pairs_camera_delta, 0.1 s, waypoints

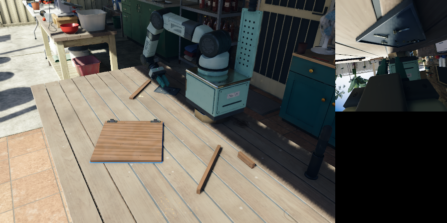R -14 -167 1650, 52 78 -36, 80 -28 53, 24. Camera 729, 0 -87 -49

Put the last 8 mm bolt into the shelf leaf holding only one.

position x=+15 y=-5 z=+20 rotation rx=+1.3 ry=-0.8 rz=+0.7
